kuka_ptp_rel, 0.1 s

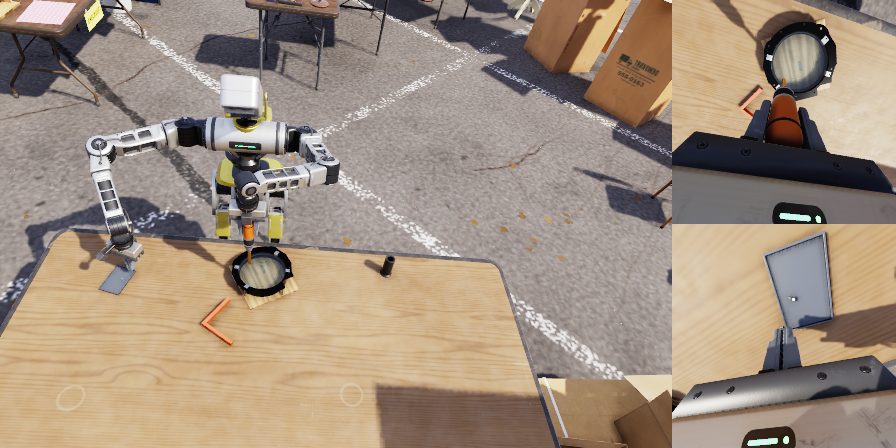R joints 93 65 -115 91 -90 67 47, 448 -386 55, 3 -1 -100, -36 -93 -1, 2. L joints 108 16 -89 78 -74 99 -118, 472 42 302, 0 0 -100, 2 100 0, 37. Torso joints 376. Base. Camera 1431 153 1396, -67 12 -73, 5 99 12

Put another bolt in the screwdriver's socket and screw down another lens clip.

R: PTP_REL {A1 0.10, A2 -0.61, A3 -0.31, A4 1.76, A5 -0.88, A6 -1.53, A7 -7.57}
R: GRIP(0.0)
L: PTP_REL {A1 -0.53, A2 0.40, A3 -0.14, A4 0.68, A5 -0.22, A6 -0.49, A7 0.04}
L: GRIP(26.6)
SET_torso({t1 2.3})
